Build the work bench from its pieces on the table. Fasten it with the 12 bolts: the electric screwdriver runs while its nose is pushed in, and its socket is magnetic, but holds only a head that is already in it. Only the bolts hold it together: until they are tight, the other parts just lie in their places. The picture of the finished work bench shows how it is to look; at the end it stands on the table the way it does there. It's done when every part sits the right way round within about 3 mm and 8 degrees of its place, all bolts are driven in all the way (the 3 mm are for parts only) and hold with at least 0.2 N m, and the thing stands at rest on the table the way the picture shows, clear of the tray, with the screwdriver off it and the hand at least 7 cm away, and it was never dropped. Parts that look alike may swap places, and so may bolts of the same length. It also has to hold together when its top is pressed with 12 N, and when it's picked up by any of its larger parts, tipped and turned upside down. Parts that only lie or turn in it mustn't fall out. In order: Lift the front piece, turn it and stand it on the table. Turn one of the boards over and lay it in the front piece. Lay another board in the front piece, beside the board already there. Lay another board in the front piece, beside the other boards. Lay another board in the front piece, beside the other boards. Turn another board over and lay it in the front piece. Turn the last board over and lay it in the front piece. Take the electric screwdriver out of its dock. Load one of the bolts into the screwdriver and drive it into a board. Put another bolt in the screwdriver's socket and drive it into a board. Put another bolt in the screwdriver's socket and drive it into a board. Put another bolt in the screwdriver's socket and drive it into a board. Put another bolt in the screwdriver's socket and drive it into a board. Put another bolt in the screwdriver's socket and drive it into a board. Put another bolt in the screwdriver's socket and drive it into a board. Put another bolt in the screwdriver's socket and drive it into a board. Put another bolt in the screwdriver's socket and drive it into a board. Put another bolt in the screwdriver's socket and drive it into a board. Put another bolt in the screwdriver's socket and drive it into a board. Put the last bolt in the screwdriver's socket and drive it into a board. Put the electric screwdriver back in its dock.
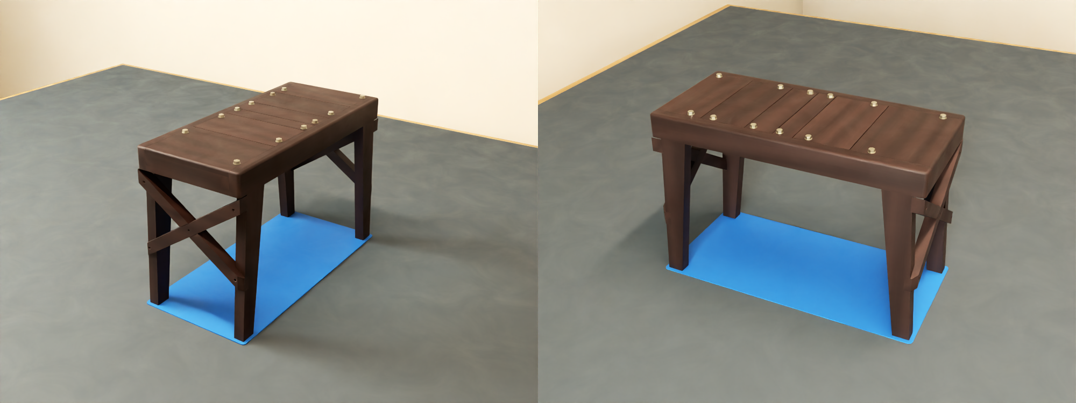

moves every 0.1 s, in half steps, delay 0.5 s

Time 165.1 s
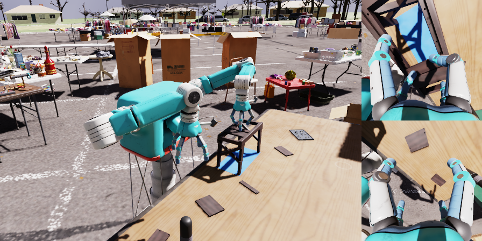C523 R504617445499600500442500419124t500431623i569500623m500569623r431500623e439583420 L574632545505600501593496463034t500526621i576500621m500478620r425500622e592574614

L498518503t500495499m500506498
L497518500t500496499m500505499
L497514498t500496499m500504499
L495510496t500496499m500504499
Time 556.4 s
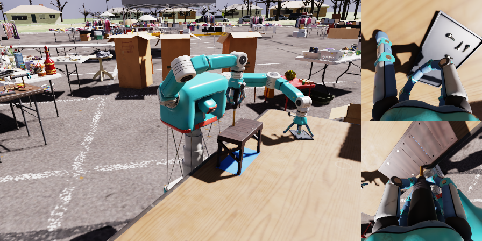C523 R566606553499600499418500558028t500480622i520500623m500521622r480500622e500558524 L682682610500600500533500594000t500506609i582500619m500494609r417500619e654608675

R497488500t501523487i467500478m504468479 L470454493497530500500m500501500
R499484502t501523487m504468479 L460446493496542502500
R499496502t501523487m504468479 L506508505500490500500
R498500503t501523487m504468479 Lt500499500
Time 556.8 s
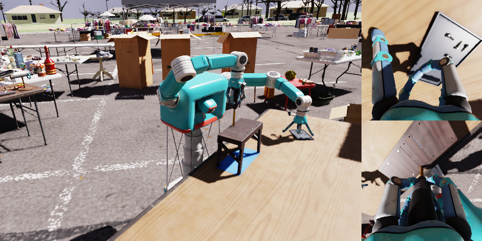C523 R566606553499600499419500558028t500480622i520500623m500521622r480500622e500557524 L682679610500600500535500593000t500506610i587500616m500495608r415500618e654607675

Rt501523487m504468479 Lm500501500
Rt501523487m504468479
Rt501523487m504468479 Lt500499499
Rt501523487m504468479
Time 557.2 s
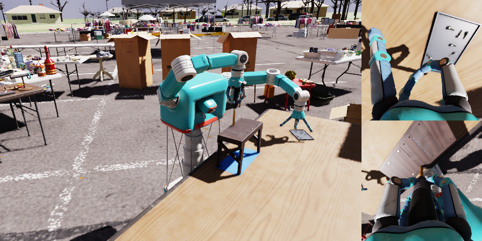C523 R566605553499600499418500558028t500479622i520500623m500521622r480500622e501557525 L678673609499600499546502589000t500506610i589500615m500495609r411500615e654604677

R500498500t501523487m504468479 L500498500t500498499
R497494500t501523487m504468479
R499488502t501523487m504468479
R499482502t501523487m504468479
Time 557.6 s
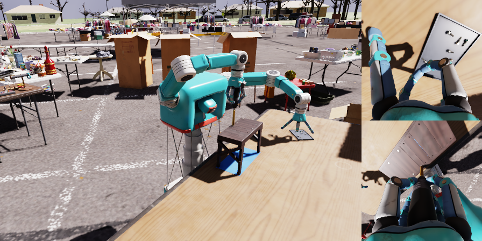C523 R566605553499600499418500558028t500479622i520500623m500521622r480500622e500557525 L680676610499600499541501591000t500506610i589500615m500495609r411500615e654606676

R498476503t501523487m504468479 Lm500502499
R498476503t501523487m504468479
R499476502t501523487m504468479
R499476502t501523487m504468479
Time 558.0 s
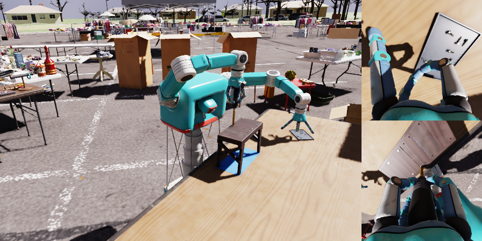C523 R566604553498600499419499558028t500479622i520500623m500521622r480500622e500557525 L680676610499600499541501591000t500505610i589500615m500495609r411500615e654606676

R499482502t501523487m504468479
R499486502t501523487m504468479
Rt501523487m504468479
Rt501523487m504468479
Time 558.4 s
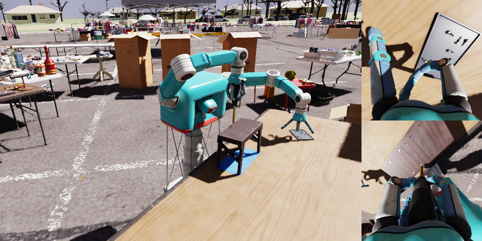C523 R566600553499600499419499558028t500479622i520500623m500521622r480500622e500556526 L680676610499600499541501591000t500505610i589500615m500495609r411500615e654606676

Rt501523487m504468479
Rt501523487m504468479
Rt501523487m504468479
Rt501523487m504468479 L499496502i501500499
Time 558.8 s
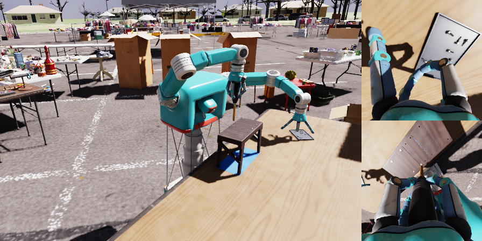C523 R566598553499600499418499558028t500479622i520500623m500521622r480500622e500555526 L680676610499600499541501591000t500505610i589500615m500495609r411500615e654606676

Rt501523487m504468479 L499494502t500501500i503500497m500499500r497500498
Rt501523487m504468479 L499490502t500504501i506500495m500496502r494500495
Rt501523487m504468479 L499490502t500505501i508500494m500494502
Rt501523487m504468479 L499490502t500506501m500493502
Rt501523487m504468479 L499492502i503500497m500495501r497500497
Rt501523487m504468479 L499492502i502500498r497500497
Rt501523487m504468479 Lr497500497
Rt501523487m504468479
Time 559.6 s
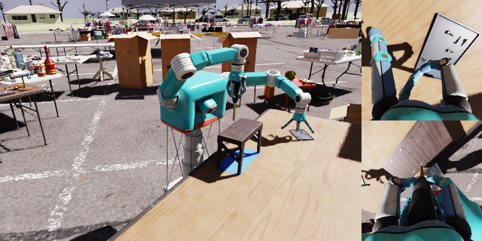C523 R566598553499600499418499558028t500479622i520500623m500521622r480500622e500555526 L680675610499600499541501591000t500507611i590500614m500494610r408500612e654605676

Rt501523487m504468479
Rt501523487m504468479
Rt501523487m504468479
Rt501523487m504468479
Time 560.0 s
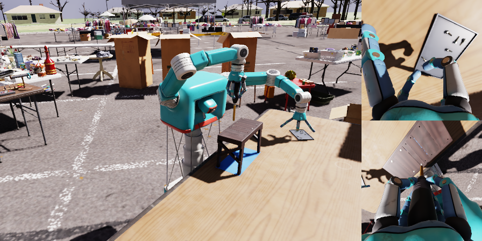C523 R566598553499600499418499558028t500479622i520500623m500521622r480500622e500555526 L680674610499600499541501591010t500512612i595500609m500488611r407500612e654605677

Rt501523487m504468479
Rt501523487m504468479
Rt501523487m504468479
Rt501523487m504468479
Rt501523487m504468479
Rt501523487m504468479
Rt501523487m504468479r530499481
Rt501523487m504468479r530499481
Rt501523487m504468479r530499481
Rt501523487m504468479r530499481
Rt501523487m504468479r530499481
Rt501523487m504468479r530499481
Rt501523487i467499478m504468479r530499481
Rt501523487i467499478m504468479r530499481
Rt501523487i467499478m504468479r530499481
Rt501523487i467499478m504468479r530499481
Rt501523487i467499478m504468479r530499481
Rt501523487i467499478m504468479r530499481
Rt501523487i467499478m504468479r530499481
Rt501523487i467499478m504468479r530499481
Rt501523487i467499478m504468479r530499481
Rt501523487i467499478m504468479r530499481
Rt501523487i467499478m504468479r530499481
Rt501523487i467499478m504468479r530499481
Rt501523487i467499478m504468479r530499481
Rt501523487i467499478m504468479r530499481
Rt501523487i467499478m504468479r530499481
Rt501523487i467499478m504468479r530499481
Rt501523487i467499478m504468479r530499481
Rt501523487i467499478m504468479r530499481
Rt501523487i467499478m504468479r530499481
Rt501523487i467499478m504468479r530499481
Rt501523487i467499478m504468479r530499481
Rt501523487i467499478m504468479r530499481
Rt501523487i467499478m504468479r530499481
Rt501523487i467499478m504468479r530499481
Rt501523487i467499478m504468479r530499481
Rt501523487i467499478m504468479r530499481
Rt501523487i467499478m504468479r530499481
Rt501523487i467499478m504468479r530499481
Rt501523487i467499478m504468479r530499481
Rt501523487i467499478m504468479r530499481
Rt501523487i467499478m504468479r530499481
Rt501523487i467499478m503468479r530499481
Rt501523487i467499478m503468479r530499481
Rt501523487i467499478m503468479r530499481
Rt501523487i467499478m503468479r530499481
Rt501523487i467499478m503468479r530499481
Rt501523487i467499478m503468479r530499481
Rt501523487i467499478m503468479r530499481
Rt501523487i467499478m503468479r530499481
Rt501523487i467499478m503468479r530499481
Rt501523487i467499478m503468479r530499481
Rt501523487i467499478m503468479r530499481
Rt501523487i467499478m503468479r530499481 L498498499
Rt501523487i467499478m503468479r530499481 L500504500500492500500
Rt501523487i467499478m503468479r530499481 L500512500500480500500
Ri467499478m503468479r530499481 L502522501500464500500
Ri467499478m503468479r530499481 L502530501501452498500
Ri467499478m503468479r530499481 L502532501501454498500
Ri467499478m503468479r530499481 L502532501500466500500
Ri467499478m503468479r530499481 L500528503500480500500
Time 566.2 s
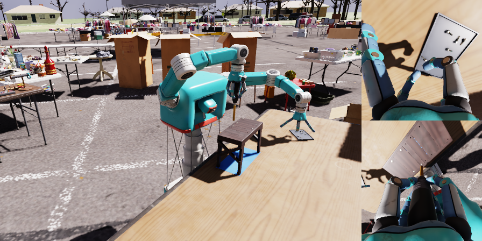C523 R566598553499600499418499558028t500479622i520500623m500521622r480500622e500555526 L680675610499600499537501593011t500512611i596500609m500488611r407500612e654605676

Ri467499478m503468479r530499481 L500520503
Ri467499478m503468479r530499481 L500512500500498500500
Ri467499478m503468479r530499481 L500508500t500496500m500505500
R499496502i467499478m503468479r530499481 Lt500496500
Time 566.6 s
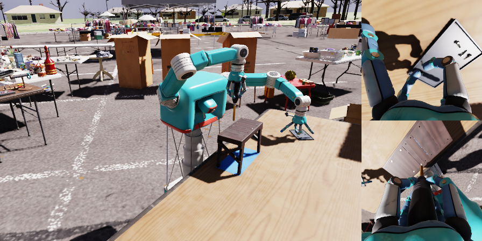C523 R566598553499600499418499558028t500479622i520500623m500521622r480500622e500555526 L680682610500600500506500600011t500512611i596500609m500488611r407500612e654609674

Ri467499478m503468479r530499481 Lt500496501
Ri467499478m503468479r530499481 L498506503t500497501m500504501
Ri467499478m503468479r530499481 Lt500497501m500503501
Ri467499478m503468479r530499481 Lt500501501m500499501
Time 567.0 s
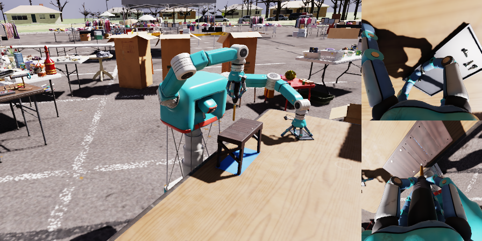C523 R566598553499600499418499558028t500479622i520500623m500521622r480500622e500555526 L681686610500600500500500600009t500512611i596500609m500488611r407500612e654611674

Ri467499478m503468479r530499481 Lt500499499i499500501m500503498r498500498
Ri467499478m503468479r530499481 Li496500504m500503497r499500500
Ri467499478m503468479r530499481 Lt500498499i495500504m500504498r501500500
Ri467499478m503468479r530499481 L498500503i495500504r501500501
